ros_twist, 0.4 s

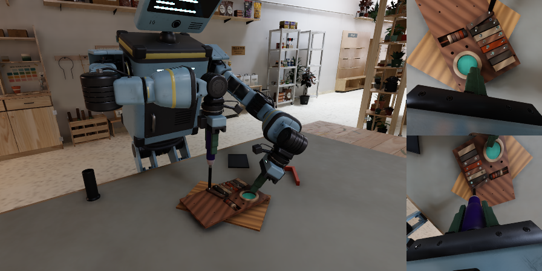R 438 -38 193, -7 -1 -100, 98 -20 -7, 34. L 533 73 44, -34 -41 -84, -76 64 0, 0. Base. Camera 1022 -445 472, -80 51 -31, 55 83 -3

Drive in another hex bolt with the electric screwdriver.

right_twist: {linear: {x: 0.022, y: 0.004, z: -0.001}, angular: {x: -0.03, y: 0.13, z: 0.00}}
right_gripper: {position: 0.020}
left_twist: {linear: {x: 0.000, y: 0.000, z: 0.000}, angular: {x: 0.00, y: 0.00, z: 0.00}}
left_gripper: {position: 0.000}
cmd_vel: {linear: {x: 0.000, y: 0.000}, angular: {z: 0.000}}
